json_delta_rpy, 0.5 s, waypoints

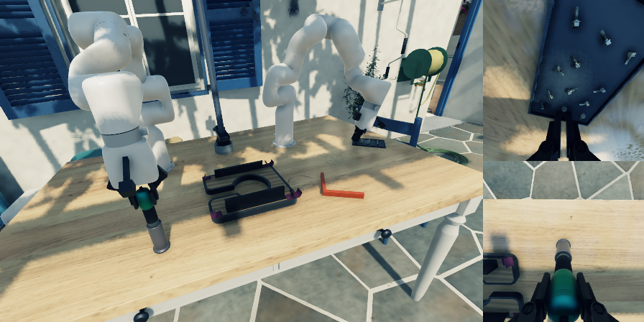R 573 -315 181, 0 0 -100, 0 -100 0, 36. L 217 668 34, -11 -25 -96, 92 -39 0, 7. Camera 1072 -183 487, -86 22 -46, 29 95 -8

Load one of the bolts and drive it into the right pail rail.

{"right": {"grip": 0.00}, "left": {"position": {"x": 0.1, "y": -1.4, "z": -3.8}, "rotation": {"roll": 0.0, "pitch": 0.0, "yaw": -0.5}, "grip": 0.09}}
